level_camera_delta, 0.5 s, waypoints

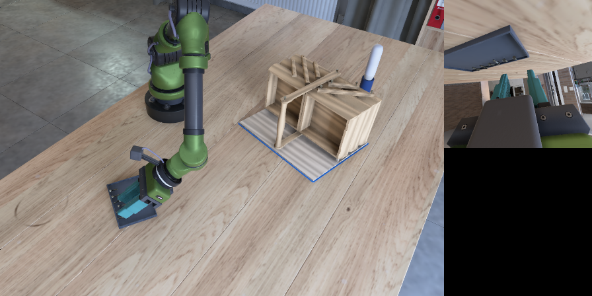R -226 719 553, -77 62 -16, 20 -1 -98, 34. Camera 1533, 0 69 72, 100 -1 0

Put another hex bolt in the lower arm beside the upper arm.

R493514500500495501478
